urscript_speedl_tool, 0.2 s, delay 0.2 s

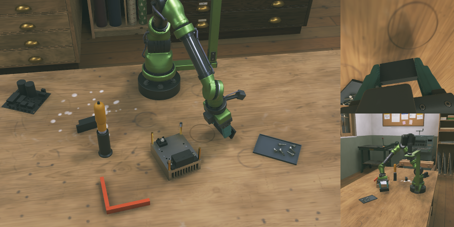R 176 1019 1090, 21 94 26, -52 -12 85, 63. Camera 1070, 0 66 75, 100 0 0

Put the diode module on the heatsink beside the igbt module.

speedl(in_tool([0.014, -0.023, -0.017, 0.12, 0.42, 0.50]), a=5)
rq_move(118)
